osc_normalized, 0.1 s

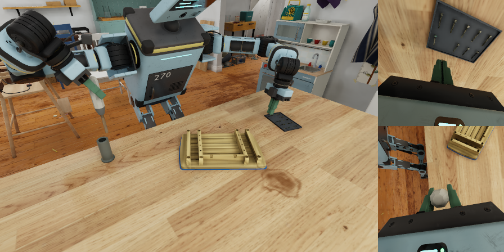R 390 -408 262, -5 50 -87, 99 10 0, 30. L 554 275 53, -3 -17 -98, 99 -16 0, 2. Base. Camera 1020 -490 506, -70 46 -55, 56 83 -1

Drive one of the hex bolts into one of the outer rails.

[0.034, 0.128, 0.007, -0.006, 0.004, -0.049, 1.00, -0.013, -0.093, 0.010, -0.107, 0.016, 0.000, 1.00, 0.000, 0.000, 0.000]
